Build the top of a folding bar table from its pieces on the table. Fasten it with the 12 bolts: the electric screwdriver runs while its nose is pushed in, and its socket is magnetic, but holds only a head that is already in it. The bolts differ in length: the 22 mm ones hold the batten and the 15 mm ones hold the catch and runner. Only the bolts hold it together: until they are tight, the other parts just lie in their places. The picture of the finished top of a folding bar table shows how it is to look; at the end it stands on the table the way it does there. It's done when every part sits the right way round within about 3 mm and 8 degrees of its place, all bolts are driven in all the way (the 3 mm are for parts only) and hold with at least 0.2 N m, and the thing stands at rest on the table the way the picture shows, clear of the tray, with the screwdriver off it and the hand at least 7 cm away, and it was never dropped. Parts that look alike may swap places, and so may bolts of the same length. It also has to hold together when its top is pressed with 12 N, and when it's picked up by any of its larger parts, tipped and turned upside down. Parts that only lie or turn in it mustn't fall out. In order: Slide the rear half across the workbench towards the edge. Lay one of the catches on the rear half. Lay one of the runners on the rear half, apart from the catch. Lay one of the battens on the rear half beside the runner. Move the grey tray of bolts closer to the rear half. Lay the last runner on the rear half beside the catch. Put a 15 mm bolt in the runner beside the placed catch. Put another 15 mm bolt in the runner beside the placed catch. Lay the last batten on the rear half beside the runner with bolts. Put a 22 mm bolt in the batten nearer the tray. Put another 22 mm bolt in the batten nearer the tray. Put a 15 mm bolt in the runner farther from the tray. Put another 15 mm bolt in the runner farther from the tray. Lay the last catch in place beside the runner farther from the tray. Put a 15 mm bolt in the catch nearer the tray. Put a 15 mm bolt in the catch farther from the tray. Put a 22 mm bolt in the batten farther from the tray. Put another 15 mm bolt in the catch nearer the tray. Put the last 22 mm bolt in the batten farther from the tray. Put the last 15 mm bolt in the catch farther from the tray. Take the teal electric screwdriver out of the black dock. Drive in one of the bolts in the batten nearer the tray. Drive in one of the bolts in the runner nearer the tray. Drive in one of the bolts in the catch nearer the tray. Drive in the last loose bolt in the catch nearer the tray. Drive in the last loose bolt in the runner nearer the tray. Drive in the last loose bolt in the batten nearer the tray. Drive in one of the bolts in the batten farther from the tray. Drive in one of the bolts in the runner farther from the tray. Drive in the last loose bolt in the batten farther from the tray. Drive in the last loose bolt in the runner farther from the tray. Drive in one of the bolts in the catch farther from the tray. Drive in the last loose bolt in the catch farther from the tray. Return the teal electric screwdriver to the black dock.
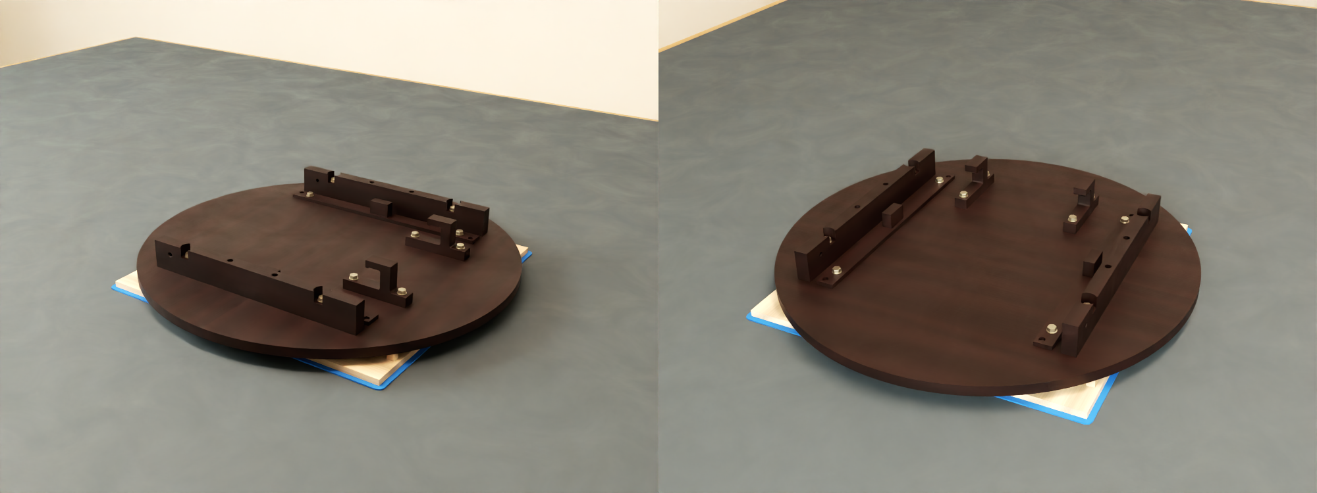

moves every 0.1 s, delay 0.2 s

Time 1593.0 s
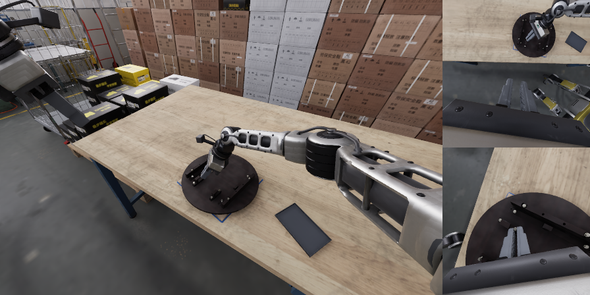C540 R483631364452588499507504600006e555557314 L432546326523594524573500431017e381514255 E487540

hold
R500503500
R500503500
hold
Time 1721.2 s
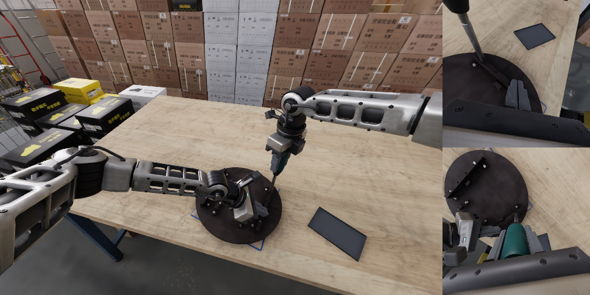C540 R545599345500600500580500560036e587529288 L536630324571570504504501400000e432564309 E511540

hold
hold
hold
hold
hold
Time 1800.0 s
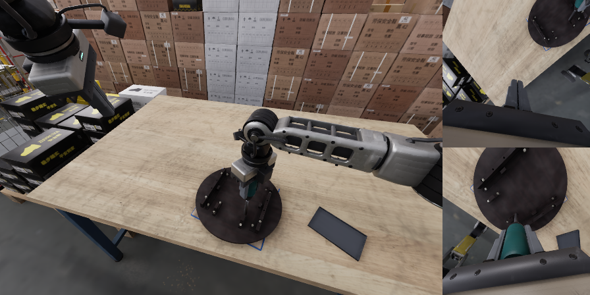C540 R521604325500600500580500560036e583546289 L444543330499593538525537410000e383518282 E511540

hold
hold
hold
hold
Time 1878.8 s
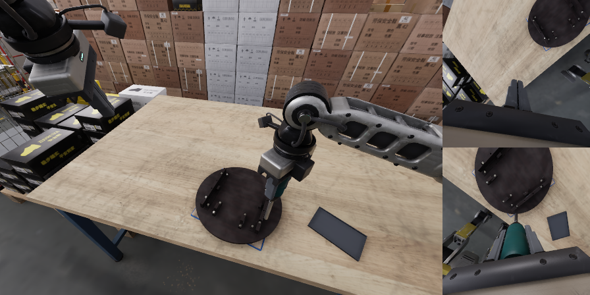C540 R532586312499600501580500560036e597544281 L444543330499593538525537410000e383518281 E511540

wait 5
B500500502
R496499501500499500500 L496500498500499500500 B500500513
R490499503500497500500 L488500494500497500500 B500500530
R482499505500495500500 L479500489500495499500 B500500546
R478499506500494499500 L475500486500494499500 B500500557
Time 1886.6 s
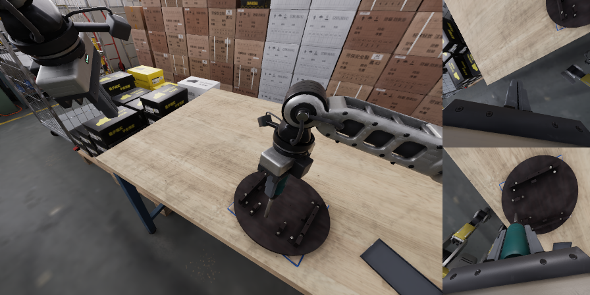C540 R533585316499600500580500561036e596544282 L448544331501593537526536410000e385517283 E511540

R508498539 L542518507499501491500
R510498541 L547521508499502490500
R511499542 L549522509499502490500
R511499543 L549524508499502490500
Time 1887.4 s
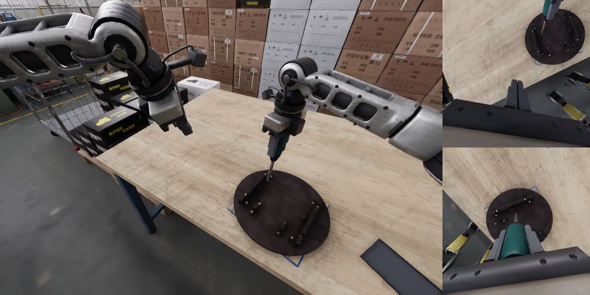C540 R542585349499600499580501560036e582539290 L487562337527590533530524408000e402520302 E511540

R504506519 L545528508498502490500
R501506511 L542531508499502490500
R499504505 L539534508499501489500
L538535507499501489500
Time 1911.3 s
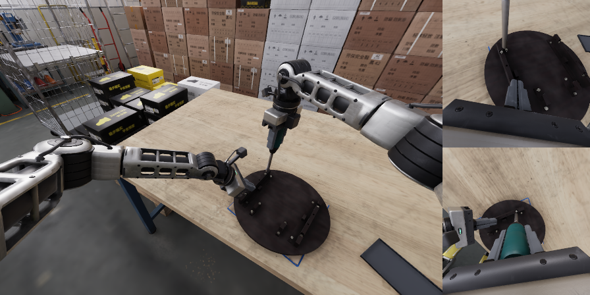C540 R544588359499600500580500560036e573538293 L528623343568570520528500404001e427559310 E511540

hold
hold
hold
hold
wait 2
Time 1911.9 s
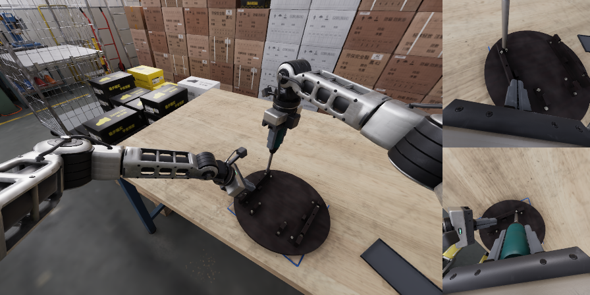C540 R544588359499600500580500560036e573538293 L528623343568570520528500404001e427559310 E511540

hold
hold
hold
hold
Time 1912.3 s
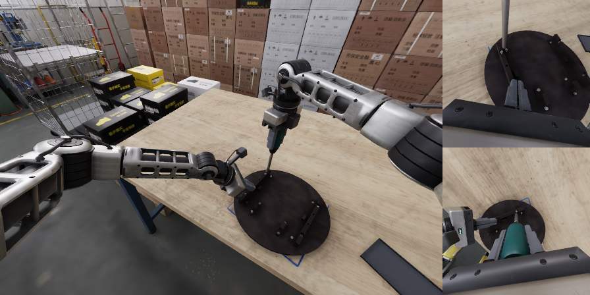C540 R544588359499600500580500560036e573538293 L528623343568570520528500404001e427559310 E511540

hold
hold
R499500502
R498502504
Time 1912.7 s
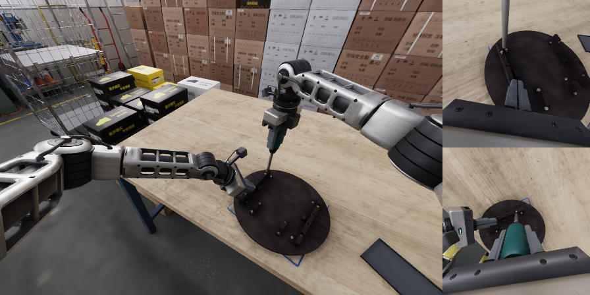C540 R544588359499600500580500560036e573538293 L528623343568570520528500404001e427559310 E511540

R498505504
R499509503501500499500
R500510501
R500507501500500500500
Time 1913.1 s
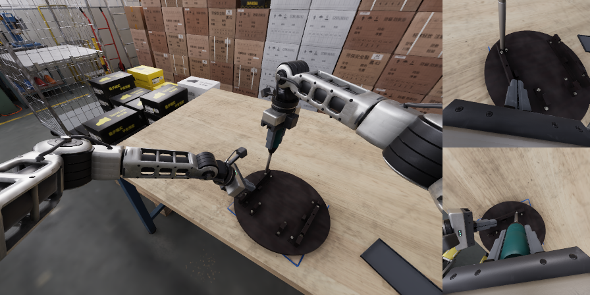C540 R543590360499600501580500560036e571539293 L528623343568570520528500404001e427559310 E511540

R501504501
R500503501
R500502501
hold
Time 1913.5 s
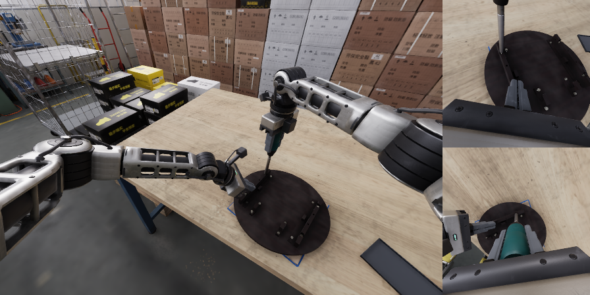C540 R543593360500600501580500560036e571540293 L528623343568570520528500404001e427559310 E511540

hold
hold
hold
hold
hold
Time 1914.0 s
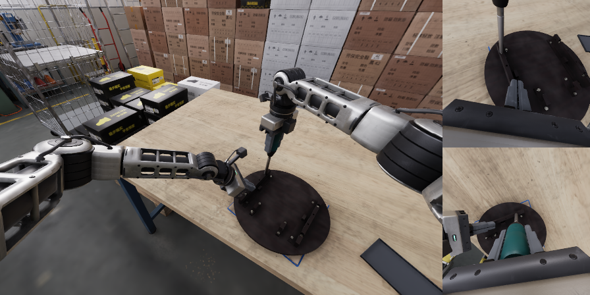C540 R543593360500600501580500560036e571540293 L528623344568570520528500404001e427559310 E511540

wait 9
R500503501
R500504501
R500505501
hold
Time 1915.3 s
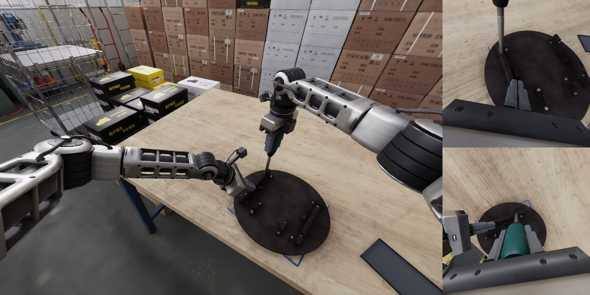C540 R543594360500600501580500560036e570540293 L528623344568570520528500404001e427559310 E511540

R500505501
R500505501
R500506501
hold
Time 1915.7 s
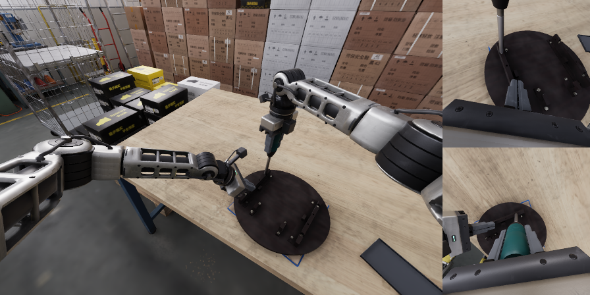C540 R543594361500600501580500560036e570540293 L528623344568570520528500404001e427559310 E511540

R500506501
hold
R500506501
hold
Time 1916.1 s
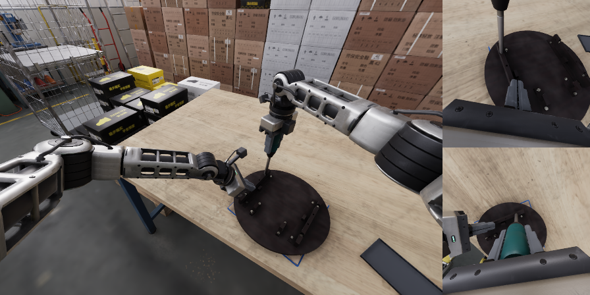C540 R543594361500600501580500560036e570541293 L528623344568570520528500404001e427559310 E511540

R500506501
hold
R500507501
hold
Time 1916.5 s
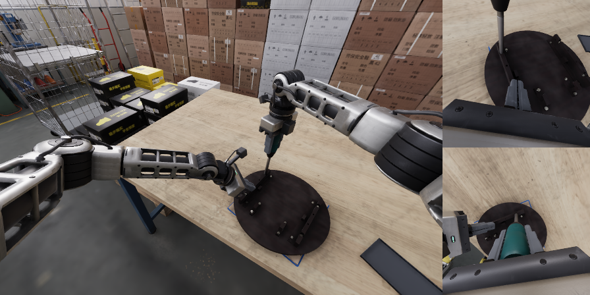C540 R543595361500600501580500560036e570541293 L528623344568570520528500404001e427559310 E511540

hold
hold
hold
hold
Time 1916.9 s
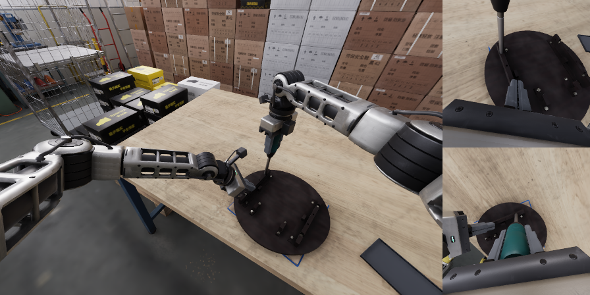C540 R543595361500600501580500560036e570541294 L528623344568570520528500404001e427559310 E511540

hold
hold
R500507501
hold
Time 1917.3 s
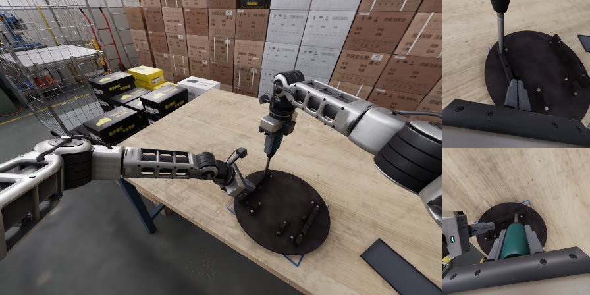C540 R543595361500600501580500560036e570541293 L528623344568570520528500404001e427559310 E511540

hold
hold
hold
hold
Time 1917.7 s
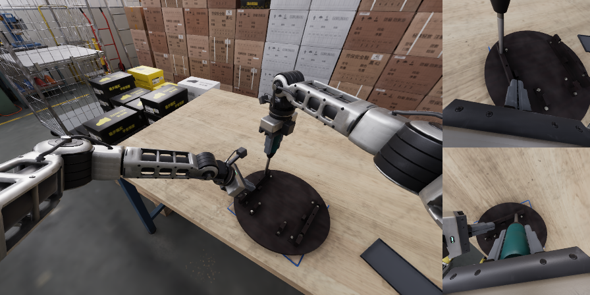C540 R543595361500600501580500560036e570541294 L528623344568570520528501404001e427559310 E511540

hold
hold
hold
hold
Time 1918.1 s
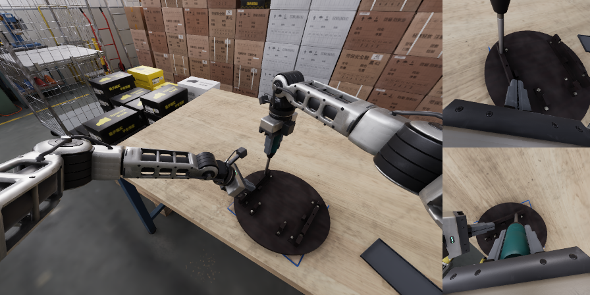C540 R543595361500600501580500560036e570541293 L528623344568570520528500404001e427559310 E511540

R501506501
hold
R500506501
R500506501
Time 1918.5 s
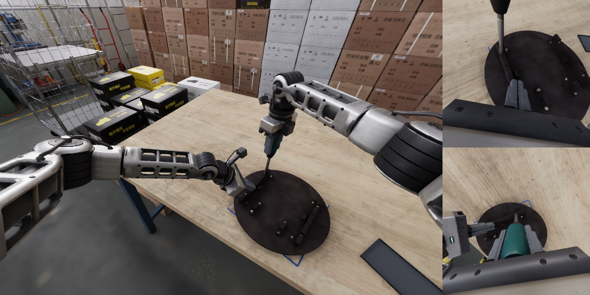C540 R543595361500600501580500560036e570541293 L528623344568570520528500404001e427559310 E511540

R500507501
hold
hold
hold
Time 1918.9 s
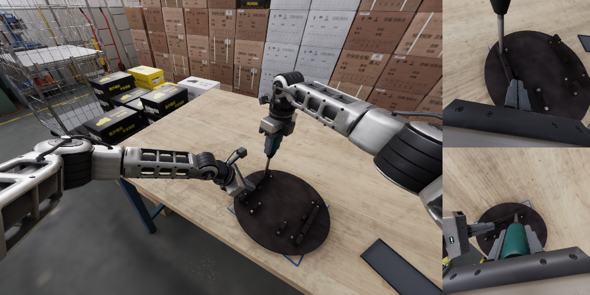C540 R543596361500600501580500560036e570541293 L528623344568570520528501404001e427559310 E511540

hold
hold
hold
hold
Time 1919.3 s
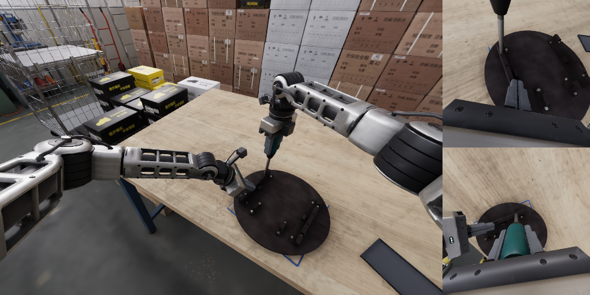C540 R543596361500600501580500560036e570541293 L528623344568570520528500404001e427559310 E511540

hold
hold
R500506501
hold
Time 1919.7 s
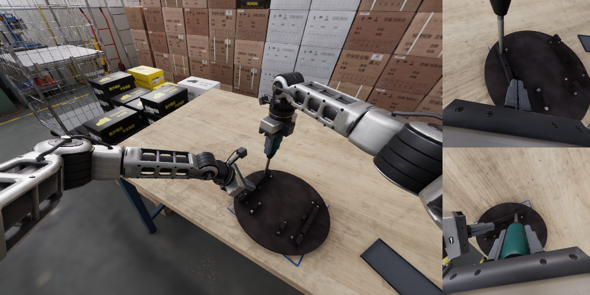C540 R543596361500600501580500560036e570541293 L528623344568570520528500404001e427559310 E511540

R500506501
hold
R500507501
hold
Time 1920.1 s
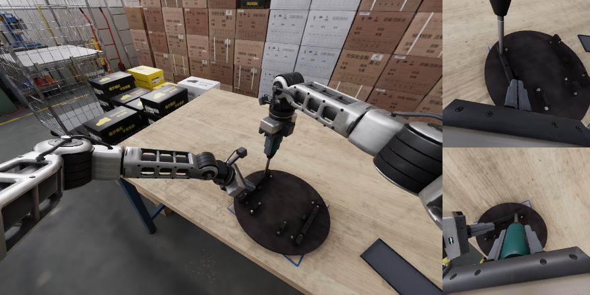C540 R543596361500600501580500560036e570541293 L528623344568570520528500404001e427559310 E511540

hold
hold
hold
hold
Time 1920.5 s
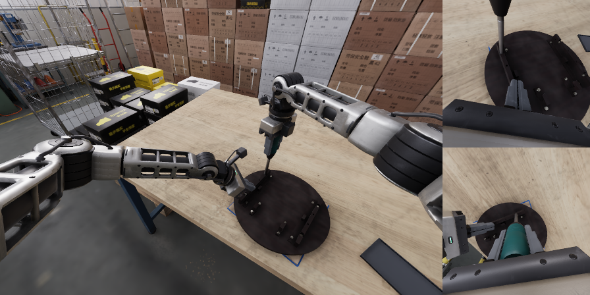C540 R543596361500600501579500561036e570541293 L528623344568570520528501404000e427559310 E511540

Re503492500
hold
hold
R500506501
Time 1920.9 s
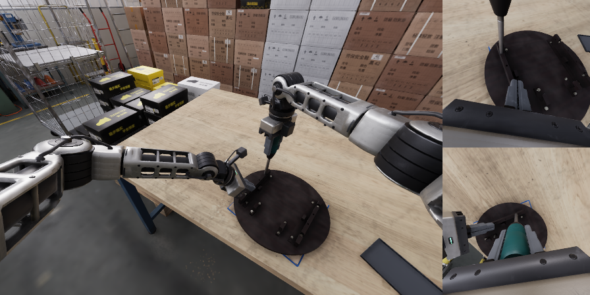C540 R543596361500600501580500561036e570538294 L528623344568570520528501404000e427559311 E511540

hold
hold
hold
hold
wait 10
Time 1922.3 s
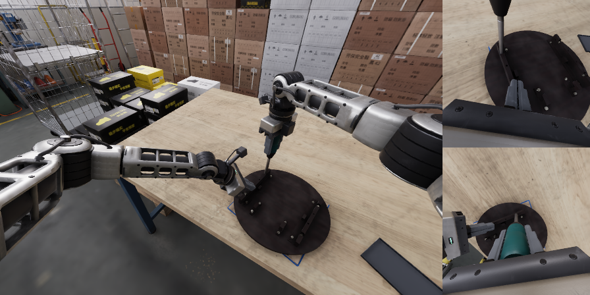C540 R543595361500600501580500560036e570538294 L528623344568570520528501404000e427559311 E511540

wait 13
R500505501 L500504500
R501503501 L500502500
R501498501 L500499500
R501492501 L500494500
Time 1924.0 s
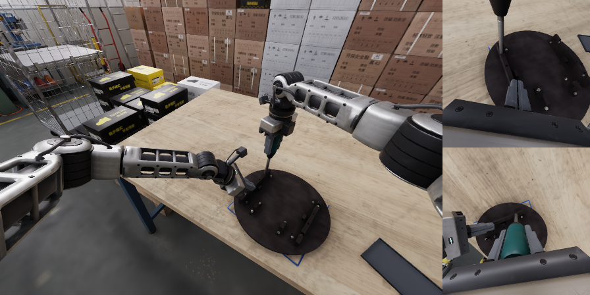C540 R543595361500600501580500560036e571538294 L528623344568570520528500404000e427559311 E511540

R501488501 L500489501
R501482501 L500486501
R503480500 L505486501e502490503
R507484499 L511487503
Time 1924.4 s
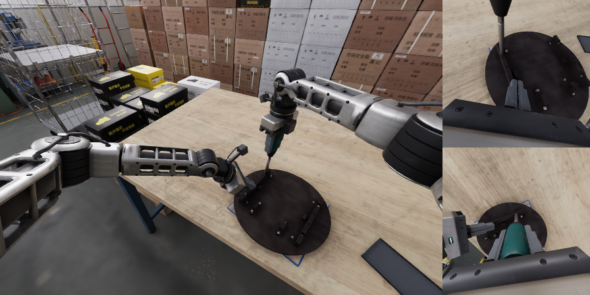C540 R543592360499600501580500560036e571535293 L528619343568571520528500404000e426556310 E511540

R511490498 L517493504
R512497497 L520502504
R510501498 L518510505
R506503499 L512515504
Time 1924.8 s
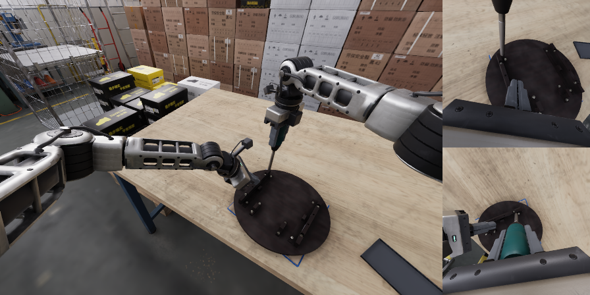C540 R547587360500600501580500560036e575534292 L533616345568571520528500404000e432556312 E511540

R502503500 L505515502
R500501500 L502510501
L501505500
hold
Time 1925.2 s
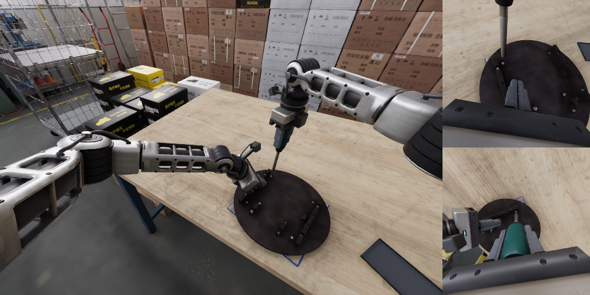C540 R549588360500600501580500560036e576534292 L538622346568571520528500404000e437559312 E511540

hold
hold
hold
hold
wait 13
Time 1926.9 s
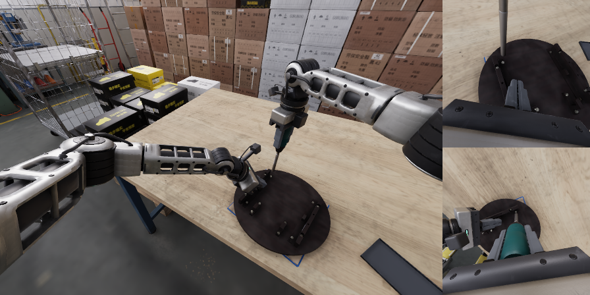C540 R549588360500600501580500560036e576534292 L538622346568571520528500404000e437559312 E511540

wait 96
L500501500
L500503500
L500505500
L500506499
L500506499
L499505499
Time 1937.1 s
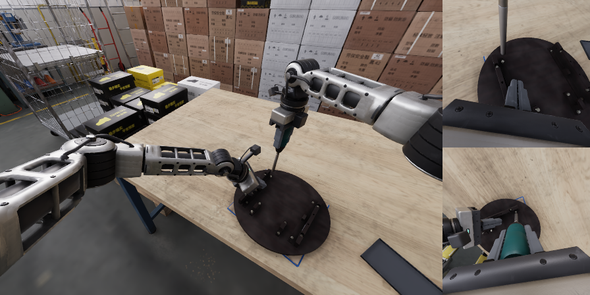C540 R549588360500600501580500560036e576534292 L538624346568571520528500404000e437560312 E511540

L499504500
hold
L500504499500500500500
hold
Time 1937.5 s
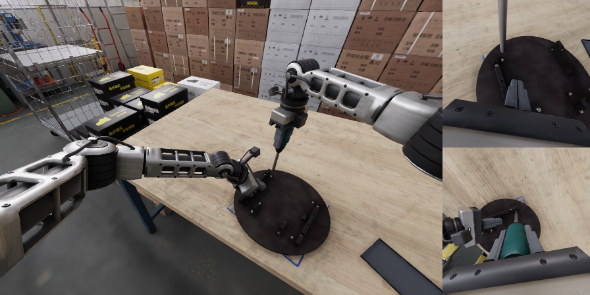C540 R549588360500600501580500560036e576534292 L538625346568570520528500404000e437561311 E511540

hold
hold
hold
hold
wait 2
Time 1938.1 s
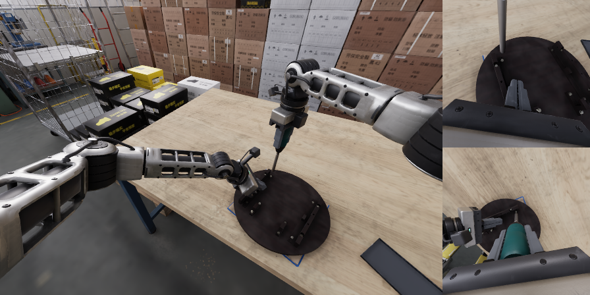C540 R549588360500600501580500560036e576534292 L538625346569570520528501404000e437561311 E511540

hold
hold
hold
hold
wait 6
